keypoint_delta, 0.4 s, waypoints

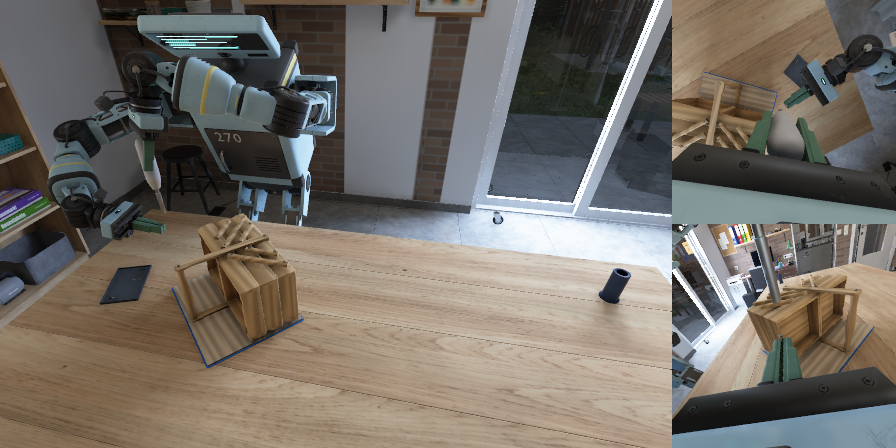R -473 533 807, 97 21 -7, -7 0 -100, 2. L -449 342 797, -20 97 -15, -61 0 80, 33. Base. Camera 1468, 0 54 84, 100 0 0

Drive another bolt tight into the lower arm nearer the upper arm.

R521510516505458471497458463 L500499500520500474481500526 B500500500
